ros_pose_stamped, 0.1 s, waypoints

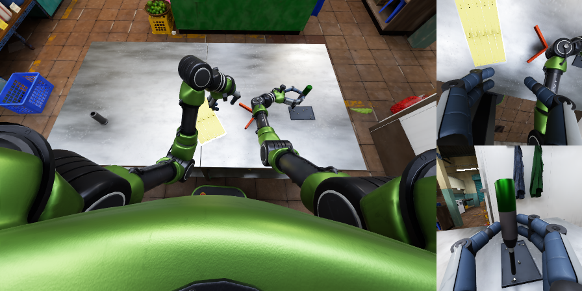R 660 -409 905, -5 -99 10, -100 5 -1, 23, tips 0 -21 144, 12 19 145, -12 19 146. L 480 1 1047, 18 -7 -98, 26 -96 12, 50, tips 0 34 145, 12 -33 146, -12 -33 146. Base. Camera 90 2 1577, 36 2 -93, 6 -100 0
right_pose: {position: {x: 0.6595, y: -0.4093, z: 0.9050}, orientation: {x: 0.462, y: -0.488, z: 0.513, w: 0.534}}
right_gripper: {position: 0.0231}
right_thumb: {thumb_x: 0.0000, thumb_y: -0.0209, thumb_z: 0.1440}
right_index: {index_x: 0.0115, index_y: 0.0192, index_z: 0.1453}
right_middle: {middle_x: -0.0115, middle_y: 0.0193, middle_z: 0.1455}
left_pose: {position: {x: 0.4798, y: 0.0008, z: 1.0472}, orientation: {x: 0.986, y: 0.136, z: 0.084, w: 0.048}}
left_gripper: {position: 0.0500}
left_thumb: {thumb_x: 0.0000, thumb_y: 0.0343, thumb_z: 0.1451}
left_index: {index_x: 0.0115, index_y: -0.0327, index_z: 0.1460}
left_middle: {middle_x: -0.0115, middle_y: -0.0328, middle_z: 0.1465}
base: {forward: 0.0000, left: 0.0000, turn_left: 0.000}

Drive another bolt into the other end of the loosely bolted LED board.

right_pose: {position: {x: 0.6577, y: -0.4119, z: 0.9156}, orientation: {x: 0.459, y: -0.501, z: 0.507, w: 0.531}}
right_gripper: {position: 0.0086}
right_thumb: {thumb_x: 0.0000, thumb_y: -0.0036, thumb_z: 0.1375}
right_index: {index_x: 0.0115, index_y: 0.0051, index_z: 0.1401}
right_middle: {middle_x: -0.0115, middle_y: 0.0046, middle_z: 0.1397}
left_pose: {position: {x: 0.4799, y: 0.0005, z: 1.0465}, orientation: {x: 0.986, y: 0.136, z: 0.084, w: 0.048}}
left_gripper: {position: 0.0502}
left_thumb: {thumb_x: 0.0000, thumb_y: 0.0346, thumb_z: 0.1451}
left_index: {index_x: 0.0115, index_y: -0.0330, index_z: 0.1460}
left_middle: {middle_x: -0.0115, middle_y: -0.0326, middle_z: 0.1465}
base: {forward: 0.0001, left: -0.0002, turn_left: 0.000}
